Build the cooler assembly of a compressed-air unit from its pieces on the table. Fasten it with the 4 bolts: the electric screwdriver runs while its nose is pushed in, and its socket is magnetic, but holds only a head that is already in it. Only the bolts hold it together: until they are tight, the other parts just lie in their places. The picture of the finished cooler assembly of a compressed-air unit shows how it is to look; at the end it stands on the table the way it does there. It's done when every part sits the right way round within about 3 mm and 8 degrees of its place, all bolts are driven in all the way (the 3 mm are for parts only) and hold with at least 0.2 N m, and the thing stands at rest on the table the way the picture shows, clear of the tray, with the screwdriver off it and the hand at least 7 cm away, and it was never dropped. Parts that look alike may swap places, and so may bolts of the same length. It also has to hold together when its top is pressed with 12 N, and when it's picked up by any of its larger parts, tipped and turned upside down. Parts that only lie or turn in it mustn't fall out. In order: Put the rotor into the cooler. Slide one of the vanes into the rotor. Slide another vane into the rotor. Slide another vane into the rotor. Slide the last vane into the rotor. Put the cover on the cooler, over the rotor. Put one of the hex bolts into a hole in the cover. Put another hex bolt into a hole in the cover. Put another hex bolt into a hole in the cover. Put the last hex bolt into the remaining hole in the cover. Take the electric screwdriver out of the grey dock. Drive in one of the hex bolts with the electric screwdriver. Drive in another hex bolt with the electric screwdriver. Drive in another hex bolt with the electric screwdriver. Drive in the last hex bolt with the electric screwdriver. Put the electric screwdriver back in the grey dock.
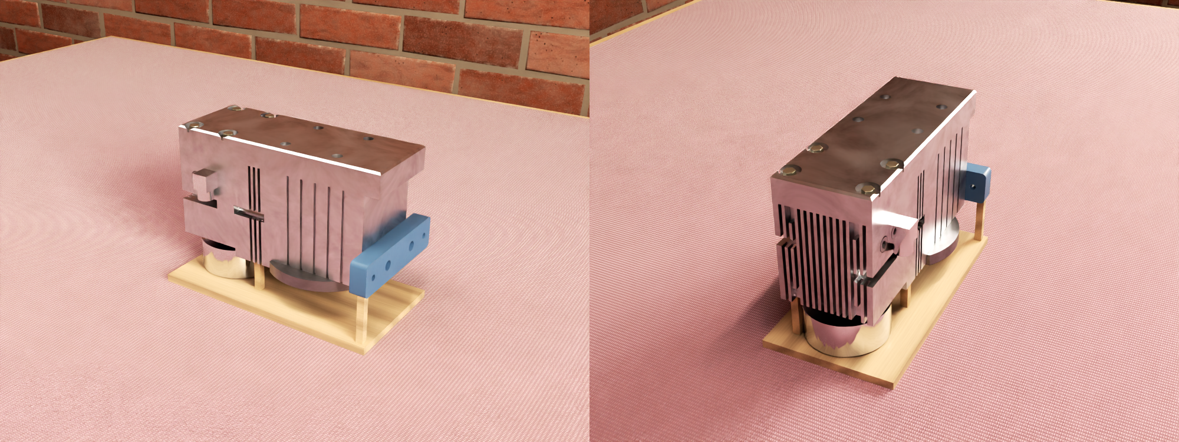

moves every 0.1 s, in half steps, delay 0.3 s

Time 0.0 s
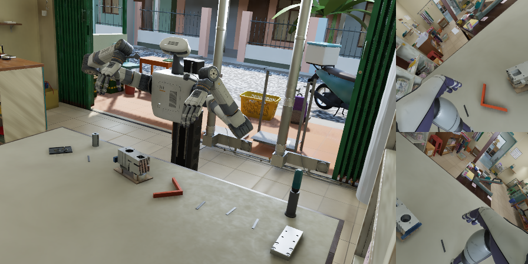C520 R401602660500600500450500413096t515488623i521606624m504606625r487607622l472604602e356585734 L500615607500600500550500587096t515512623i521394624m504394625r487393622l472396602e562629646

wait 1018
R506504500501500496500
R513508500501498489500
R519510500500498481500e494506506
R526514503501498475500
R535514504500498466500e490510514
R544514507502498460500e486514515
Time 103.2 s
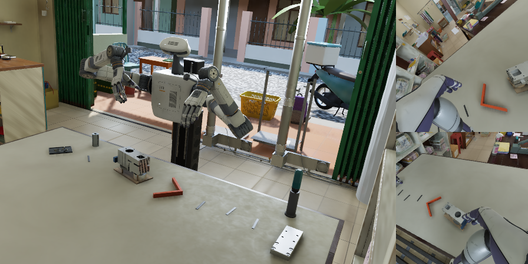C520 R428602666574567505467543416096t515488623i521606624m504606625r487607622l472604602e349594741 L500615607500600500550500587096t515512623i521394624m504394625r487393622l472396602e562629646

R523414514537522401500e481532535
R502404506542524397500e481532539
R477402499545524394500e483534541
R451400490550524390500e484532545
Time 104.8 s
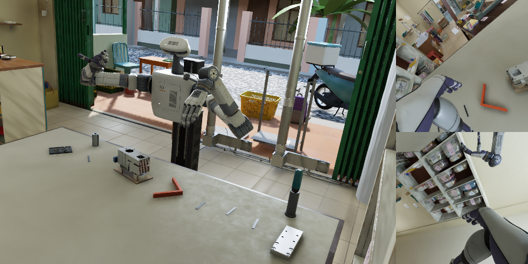C520 R373567654458472414591488460096t515488623i521606624m504606625r487607622l472604602e340612775 L500615607500600500550500587096t515512623i521394624m504394625r487393622l472396602e562629646

R459620544558524422500
R477616553557522428500
R492610563557522432500
R505602570553520440500
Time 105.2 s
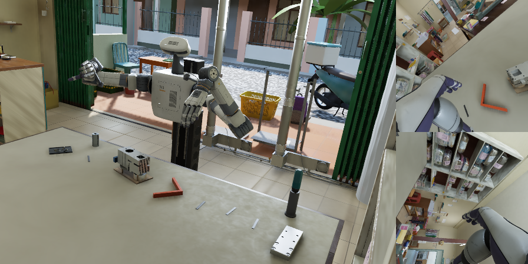C520 R360592659446530421569462438096t515488623i521606624m504606625r487607622l472604602e340613782 L500615607500600500550500587096t515512623i521394624m504394625r487393622l472396602e562629646

R512590572550520445500
R518578572548518452500
R524566570545516457500
R525554568541512462500
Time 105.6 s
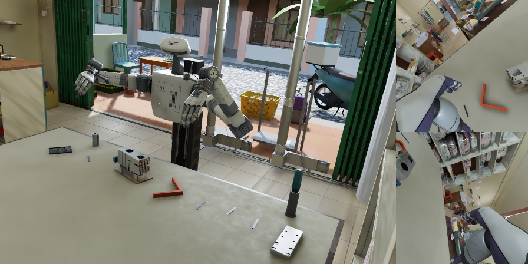C520 R359616673462578450540465415096t515488623i521606624m504606625r487607622l472604602e341614790 L500615607500600500550500587096t515512623i521394624m504394625r487393622l472396602e562629646

R523542562536510468500
R521532554530510474500
R520526546525508480500
R516518537521506485500
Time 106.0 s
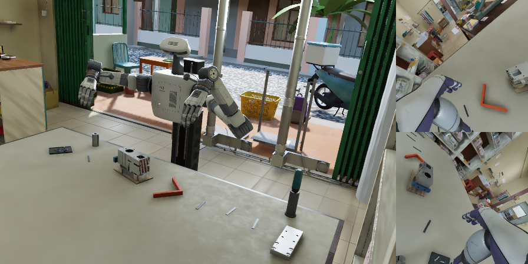C520 R365631691487598483521486403096t515488623i521606624m504606625r487607622l472604602e342613797 L500615607500600500550500587096t515512623i521394624m504394625r487393622l472396602e562629646

R512512526515504489500
R507506517510502493500
hold
hold
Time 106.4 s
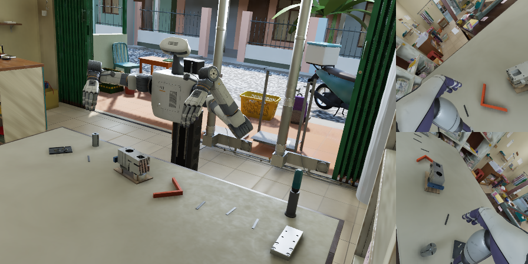C520 R369635699498600498515498401096t515488623i521606624m504606625r487607622l472604602e343613799 L500615607500600500550500587096t515512623i521394624m504394625r487393622l472396602e562629646

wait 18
Rr500497501
Ri501500500m501500500r500476499l501488505
Ri502500500m502500500r501442481l505457504
Ri502500500r502441455l507438480
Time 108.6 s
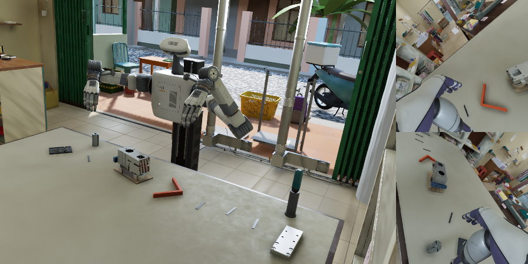C520 R370635700500600500515500401096t515488623i521606624m504606625r487607622l472604602e343613799 L500615607500600500550500587096t515512623i521394624m504394625r487393622l472396602e562629646

Rr503464451l505451456
Rl503480459
hold
Rl500501492
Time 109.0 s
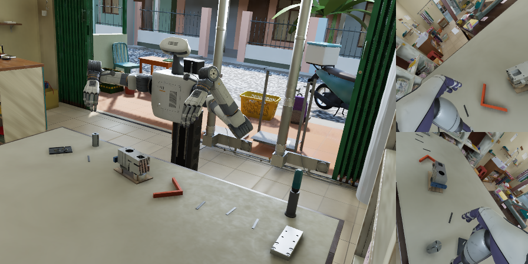C520 R370635700500600500515500401096t515488623i523606624m506606625r489543589l478547595e343613799 L500615607500600500550500587096t515512623i521394624m504394625r487393622l472396602e562629646

Rr500500498l500501497
Rr500501496l500500497
hold
Rr500500498l500500499
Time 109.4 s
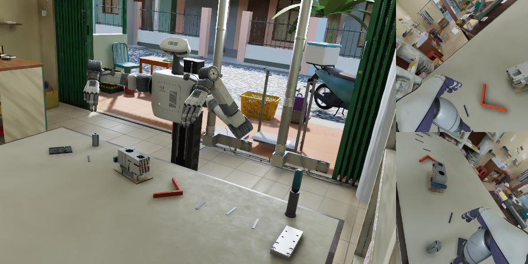C520 R370635700500600500515500401096t515488623i523606624m506606625r490540570l479539562e343613799 L500615607500600500550500587096t515512623i521394624m504394625r487393622l472396602e562629646

hold
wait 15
R500508500t500511501i500485501m500488500 L501506502500502500500e512498507
R500520500t500512501e501510504 L502518506500508500500e532496517
R500540500t500514501i501488500m500488500 L505536511500516500500e556494533
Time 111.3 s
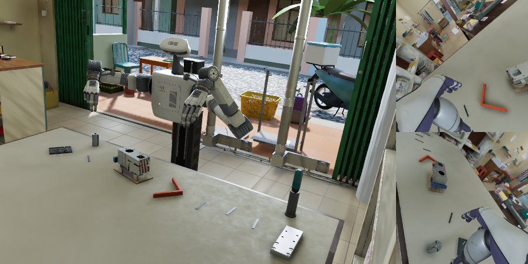C520 R370635700500600500515500401096t515488623i523606624m506606625r490540566l479539560e343613799 L500615607500600500550500587096t515512623i521394624m504394625r487393622l472396602e562629646

R500560500t500512500i501489500m500488500 L509552514500524500500e571494547
R500574500t500512500i500495500m500488500 L512562517500528500500
R501584502t500505500i500495500m500495500 L512568519500528500500
R502586501t500504500i500497500m500496500 L509562516501524502500
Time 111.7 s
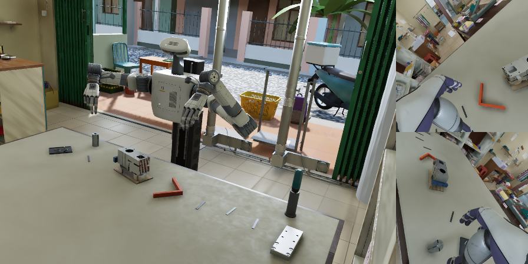C520 R369643700500600500515500401070t515504625i524588625m506591625r490540566l479539560e344615801 L501621609501600500558499581096t515512623i521394624m504394625r487393622l472396602e572628651

R502582501t500506500i500495500m500497500r500500499l500500499 L505546511501520502500
R500568500499500498500t501516498i499492499m500492498r500500497l501500497 L504528507500512500500
R500550500t501522497i499489499m500488498 L502512501500506500500
R498530501t500495500i500503500m501502500r500500501l500500501 L500502500
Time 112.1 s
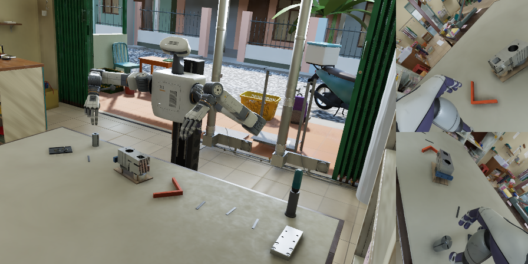C520 R370660700500600500515500401055t515512624i524581626m506583625r490540566l479539559e345616804 L503634612500600500572500570096t515512623i521394624m504394625r487393622l472396602e582629661

Rl500500502
Rm500507501
Rl500500501
hold
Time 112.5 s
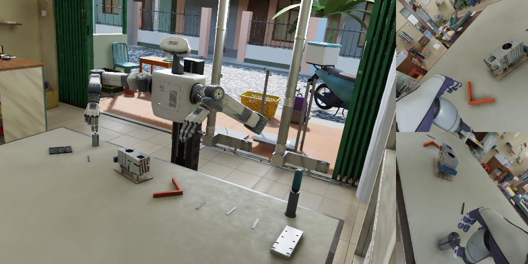C520 R370667701501600500515500401047t515517624i523579625m507580625r490540566l479539559e345617804 L503635613500600500574500568096t515512623i521394624m504394625r487393622l472396602e584628662

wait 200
R499500498500496500500
R499502498500490500500
R499502498500482500500
R500500500500474500500
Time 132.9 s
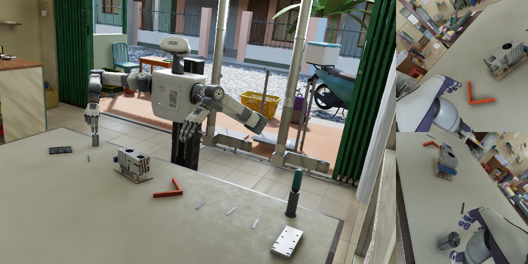C520 R370667701501600500515500401055t515512624i524582625m506582625r490540566l479539560e345617804 L503635613500600500574500568096t515512623i521394624m504394625r487393622l472396602e584628662

R500498500500466500500
R500498500500462500500
R499500498500462500500
R499500498500462500500
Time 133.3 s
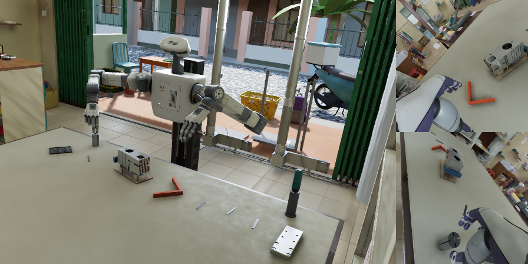C520 R370667700501600500530500405055t515512624i524582625m506582625r490540566l479539560e344618803 L503635613500600500574500568096t515512623i521394624m504394625r487393622l472396602e584628662

R500500500500462500500
R500500500500462500500
R500502500500462500500
R499502498500462500500
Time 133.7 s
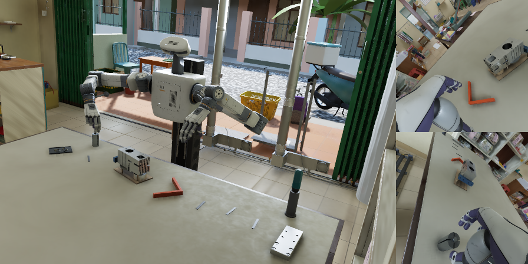C520 R370667700501600500555500416055t515512624i524582625m506582625r490540566l479539560e343620799 L503635613500600500574500568096t515512623i521394624m504394625r487393622l472396602e584628662

R499500498500462500500
R499500498500462500500
R500500500500462500500
R500500500501462502500
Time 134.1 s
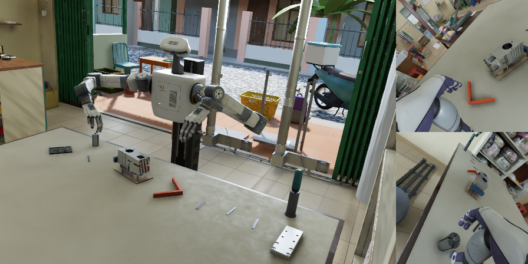C520 R370667700500600500573500432055t515512624i524582625m506582625r490540566l479539560e342622795 L503635613500600500574500568096t515512623i521394624m504394625r487393622l472396602e584628662

R498500501501464502500
R499500498502462499500
R499500498502462499500e495504462
R499500498500462500500 Le502494501
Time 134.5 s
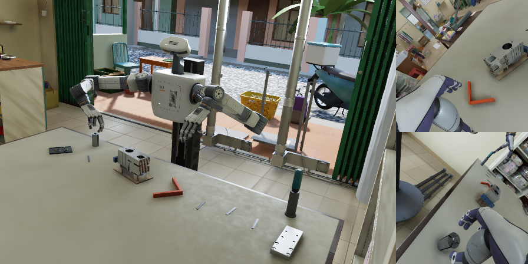C520 R370667700500600500591500458055t515512624i524582625m506582625r490540566l479539560e341625787 L503635613500600500574500568096t515512623i521394624m504394625r487393622l472396602e584628662

R500498500500462500500
R501500502500462500500
R501504502500464500500
R499506498500468500500
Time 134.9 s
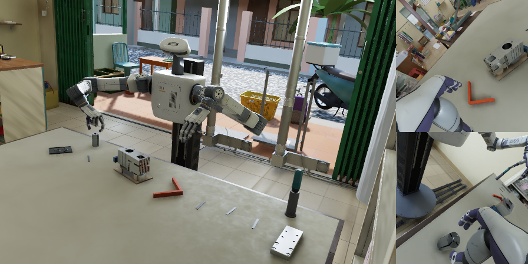C520 R369667700500600500599500484055t515512624i524582625m506582625r490540566l479539560e341625779 L503635613500600500574500568096t515512623i521394624m504394625r487393622l472396602e584628662

R499512498501474502500
R500520500501482502500
R500526500500490500500
R500528500
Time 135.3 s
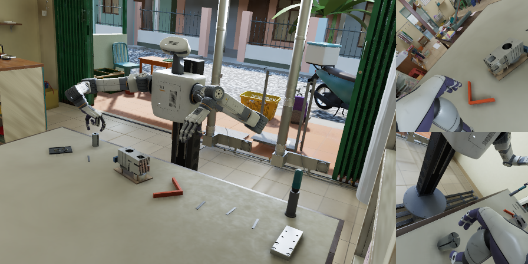C520 R370668700500600500600500508055t515512624i524582625m506582625r490540566l479539560e341627773 L503635613500600500574500568096t515512623i521394624m504394625r487393622l472396602e584628662

R500526500
R502520499
R502514499
R500508500
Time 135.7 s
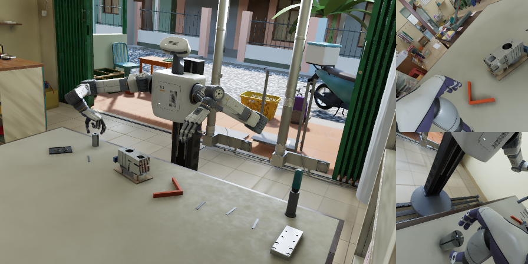C520 R370673700500600500599500515055t515512624i524582625m506582625r490540566l479539560e341629772 L503635613500600500574500568096t515512623i521394624m504394625r487393622l472396602e584628662

hold
hold
Rt500504500i500498500m500498500
Rt500513500i500488500m500488500
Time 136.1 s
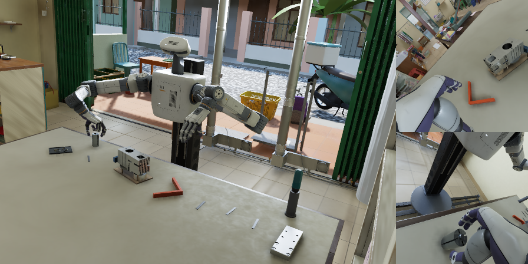C520 R370676700500600500599500515055t515512624i524582625m506582625r490540566l479539560e341629772 L503635613500600500574500568096t515512623i521394624m504394625r487393622l472396602e584628662

hold
Rt500511500i500488500m500488500
Rt500509500i500490500m500490500
Rt500506498i499496499m500497499r500500499
Rt502521493i498491497m500491496r500500497l501501498
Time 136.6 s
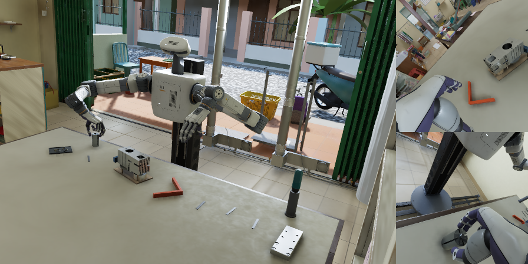C520 R370676700500600500599500515033t515523624i524571625m506571625r490540566l479539560e341629772 L503635613500600500574500568096t515512623i521394624m504394625r487393622l472396602e584628662

Rt503535486i498485494m500486492
Rt504535486i498483494m499484493r500500497l501500497
Rt504535486i498480494m499481493r500500497l500500498
Rr500500497l500500498
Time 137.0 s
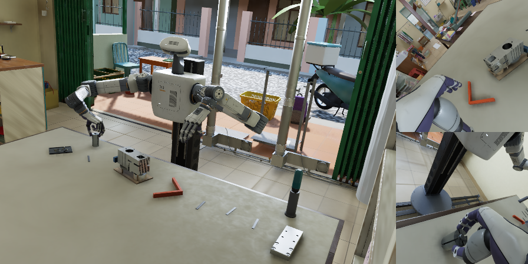C520 R370676700500600500599500515030t515524624i523569625m506569625r490540565l479539559e341629772 L503635613500600500574500568096t515512623i521394624m504394625r487393622l472396602e584628662

Rr500500497l500500498
Rr500500497l500501498
R500500500l500501498
Rr500501498l500501498
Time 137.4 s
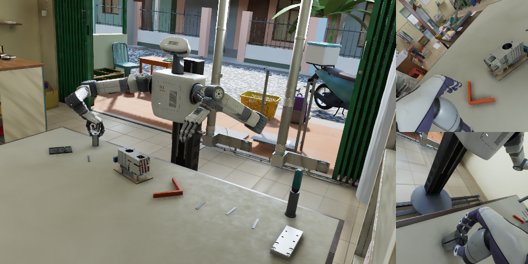C520 R370676700500600500599500515028t515525624i524568625m505569625r490540561l479540556e341629772 L503635613500600500574500568096t515512623i521394624m504394625r487393622l472396602e584628662

Rl500501498
Rr499501498l500501498
hold
Rr500501499
Rr500502499
hold
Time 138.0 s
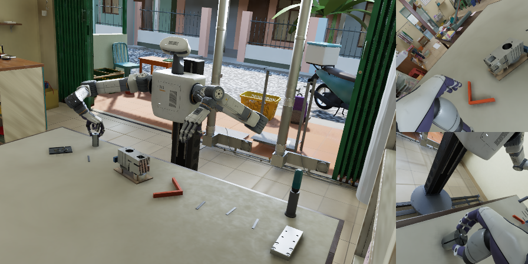C520 R370676700500600500599500515028t515525624i524568625m505569625r490541557l478542552e341629772 L503635613500600500574500568096t515512623i521394624m504394625r487393622l472396602e584628662

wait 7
Rm500482492
hold
hold
hold
hold
hold
hold
R500496500
R499488498
R499476498
R502462499
R502442501
R501426502
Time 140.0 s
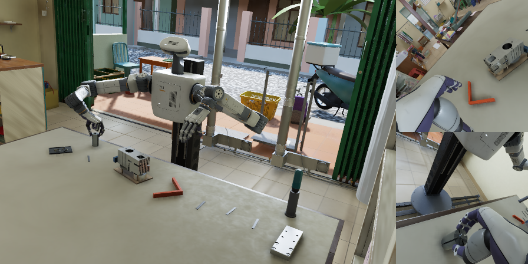C520 R369675700500600500599500515028t515525624i525568625m506569625r490543556l478542551e341629772 L503635613500600500574500568096t515512623i521394624m504394625r487393622l472396602e584628662

R499416498
R501410498
R503410495500502500500
R508418493500504500500
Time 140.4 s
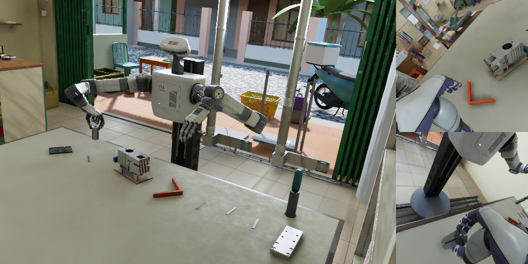C520 R370661700500600500599500515028t516525624i525568625m506569625r490543556l478542551e341625771 L503635613500600500574500568096t515512623i521394624m504394625r487393622l472396602e584628662

R518434482502512499500
R525452471502520499500
R534474460500528500500e502486479
R542488454500534500500i496481494 Le500500500
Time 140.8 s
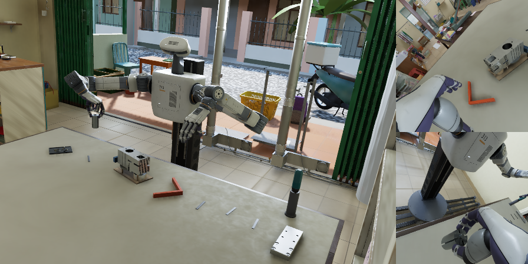C520 R371645698500600500599500511028t516525624i525568625m506569625r490543556l478542551e340621767 L503635613500600500574500568096t515512623i521394624m504394625r487393622l472396602e584628662

R549496447500538500500
R550498445500538500500e503498476
R548496444498538501500
R546498444498538501500
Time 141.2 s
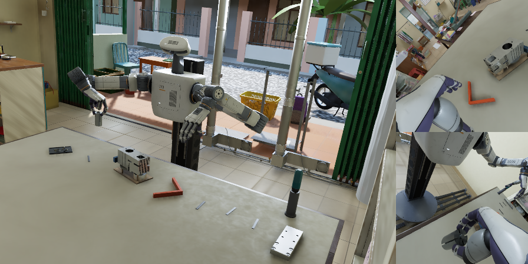C520 R379642689500600501599500488028t516525624i523569625m506568625r490543556l478542551e341620762 L503635613500600500574500568096t515512623i521394624m504394625r487393622l472396602e584628662

R546498444498538501500
R548498444498538501500
R548496445498538499500e507490469
R547494448498538499500
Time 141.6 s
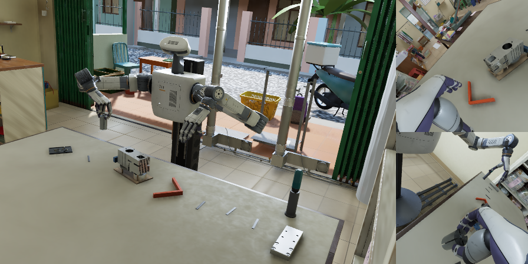C520 R387642678500600501594501465028t516525624i523569625m505568625r490543556l478542551e342619758 L503635613500600500574500568096t515512623i521394624m504394625r487393622l472396602e584627663

R545492449498540499500
R545494449499538496500
R544496445498538494500t503535486
R546496444496538493500
